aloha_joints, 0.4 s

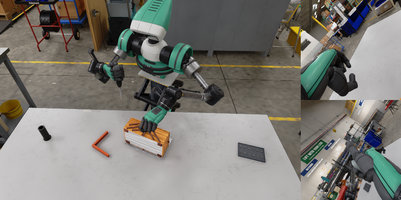R joints 60 13 -26 102 108 -54 55, 443 85 486, -62 76 19, 78 62 8, 0, tips 67 95 79, 22 38 76, 5 35 70, -11 33 66, -29 47 74. L joints 57 63 -25 108 59 -64 13, 609 309 292, 37 0 -93, -90 26 -36, 8, tips 18 -31 107, 18 -64 108, 7 -44 74, -10 -41 66, -21 -39 59. Torso joints 206. Base. Camera 1087 646 1053, -60 -40 -69, -54 84 -1
[0.992, 1.094, -0.429, 1.876, 1.035, -1.115, 0.228, 0.08, 0.018, -0.031, 0.107, 0.018, -0.064, 0.108, 0.007, -0.044, 0.074, -0.010, -0.041, 0.066, -0.021, -0.039, 0.059, 1.054, 0.228, -0.458, 1.775, 1.888, -0.937, 0.965, 0.00, 0.067, 0.095, 0.079, 0.022, 0.038, 0.076, 0.005, 0.035, 0.070, -0.011, 0.033, 0.066, -0.029, 0.047, 0.074, 0.206, 0.000, 0.000, 0.000]

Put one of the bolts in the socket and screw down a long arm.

[0.972, 1.117, -0.413, 1.882, 1.055, -1.097, 0.223, 0.08, 0.018, -0.030, 0.107, 0.018, -0.063, 0.107, 0.007, -0.044, 0.074, -0.010, -0.041, 0.065, -0.021, -0.039, 0.059, 1.064, 0.224, -0.472, 1.780, 1.872, -0.929, 0.977, 0.00, 0.064, 0.096, 0.080, 0.022, 0.038, 0.070, 0.005, 0.036, 0.064, -0.011, 0.033, 0.062, -0.029, 0.046, 0.072, 0.206, -0.009, 0.018, 0.036]
